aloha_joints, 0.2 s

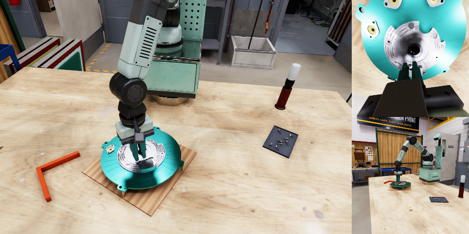R joints -13 51 -20 110 50 25 99, 468 -37 84, 7 7 -100, -58 82 2, 12. Camera 916 107 600, -78 -6 -62, -11 99 3
[-0.220, 0.884, -0.347, 1.919, 0.869, 0.435, 1.726, 0.13]

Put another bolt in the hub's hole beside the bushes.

[-0.290, 0.844, -0.367, 1.945, 0.796, 0.464, 1.703, 0.43]
